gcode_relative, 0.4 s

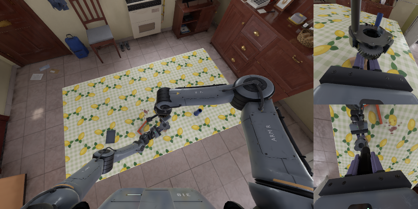R 386 -35 292, 0 0 -100, 78 63 0, 32. L 372 -66 51, 55 -79 -28, -82 -57 0, 15. Base. Head 0 69. Camera 216 0 984, 36 0 -93, 0 -100 0

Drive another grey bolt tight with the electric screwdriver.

T1 G91 G1 X-0.6 Y0.4 Z-3.5 A0.0 B0.0 C0.0 S0.4
T2 G91 G1 X0.0 Y0.0 Z0.0 A0.0 B0.0 C0.0 S0.5
